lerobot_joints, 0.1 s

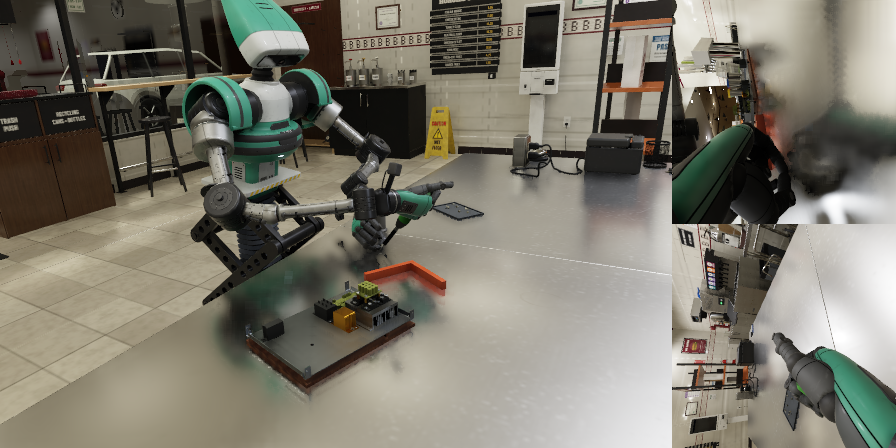R joints 43 32 -34 81 117 -48 47, 594 -44 173, -17 96 21, 82 25 -51, 0, tips 66 95 80, 22 46 77, 5 44 76, -11 41 75, -29 45 75. L joints 54 24 -81 103 7 -42 -12, 496 -104 3, 76 0 -66, 0 100 0, 0, tips 18 -39 106, 19 -51 108, 7 -45 65, -10 -42 58, -22 -41 53. Torso joints 209. Base. Camera 1034 -1159 484, -51 80 -32, 85 52 -6
{"right_j1.pos": 43.4, "right_j2.pos": 32.4, "right_j3.pos": -34.3, "right_j4.pos": 80.6, "right_j5.pos": 117.1, "right_j6.pos": -47.8, "right_j7.pos": 47.4, "right_grip.pos": 0, "right_thumb_x.pos": 66.1, "right_thumb_y.pos": 94.7, "right_thumb_z.pos": 80.1, "right_index_x.pos": 22.0, "right_index_y.pos": 46.0, "right_index_z.pos": 77.3, "right_middle_x.pos": 4.7, "right_middle_y.pos": 43.9, "right_middle_z.pos": 76.3, "right_ring_x.pos": -11.4, "right_ring_y.pos": 41.5, "right_ring_z.pos": 74.8, "right_little_x.pos": -28.7, "right_little_y.pos": 44.7, "right_little_z.pos": 75.0, "left_j1.pos": 54.5, "left_j2.pos": 24.1, "left_j3.pos": -80.9, "left_j4.pos": 103.0, "left_j5.pos": 6.8, "left_j6.pos": -41.8, "left_j7.pos": -12.1, "left_grip.pos": 0, "left_thumb_x.pos": 17.6, "left_thumb_y.pos": -39.0, "left_thumb_z.pos": 106.5, "left_index_x.pos": 19.1, "left_index_y.pos": -51.3, "left_index_z.pos": 108.2, "left_middle_x.pos": 6.8, "left_middle_y.pos": -44.8, "left_middle_z.pos": 65.1, "left_ring_x.pos": -9.7, "left_ring_y.pos": -42.1, "left_ring_z.pos": 58.3, "left_little_x.pos": -21.7, "left_little_y.pos": -40.8, "left_little_z.pos": 53.3, "t1.pos": 209.2, "forward.pos": 0.0, "left.pos": 0.0, "turn_left.pos": 0.0}

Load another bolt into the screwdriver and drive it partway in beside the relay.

{"right_j1.pos": 42.6, "right_j2.pos": 32.9, "right_j3.pos": -34.3, "right_j4.pos": 81.4, "right_j5.pos": 116.9, "right_j6.pos": -47.5, "right_j7.pos": 47.4, "right_grip.pos": 0, "right_thumb_x.pos": 64.5, "right_thumb_y.pos": 95.2, "right_thumb_z.pos": 80.4, "right_index_x.pos": 22.2, "right_index_y.pos": 46.5, "right_index_z.pos": 74.3, "right_middle_x.pos": 4.7, "right_middle_y.pos": 44.8, "right_middle_z.pos": 73.0, "right_ring_x.pos": -11.5, "right_ring_y.pos": 42.3, "right_ring_z.pos": 72.4, "right_little_x.pos": -28.8, "right_little_y.pos": 44.8, "right_little_z.pos": 74.0, "left_j1.pos": 54.4, "left_j2.pos": 24.1, "left_j3.pos": -80.9, "left_j4.pos": 102.9, "left_j5.pos": 6.8, "left_j6.pos": -41.8, "left_j7.pos": -12.0, "left_grip.pos": 0, "left_thumb_x.pos": 18.3, "left_thumb_y.pos": -41.9, "left_thumb_z.pos": 104.3, "left_index_x.pos": 19.9, "left_index_y.pos": -47.3, "left_index_z.pos": 105.6, "left_middle_x.pos": 6.8, "left_middle_y.pos": -44.8, "left_middle_z.pos": 65.0, "left_ring_x.pos": -9.8, "left_ring_y.pos": -41.5, "left_ring_z.pos": 58.4, "left_little_x.pos": -21.2, "left_little_y.pos": -40.5, "left_little_z.pos": 53.6, "t1.pos": 209.2, "forward.pos": 0.0, "left.pos": -0.2, "turn_left.pos": 0.0}
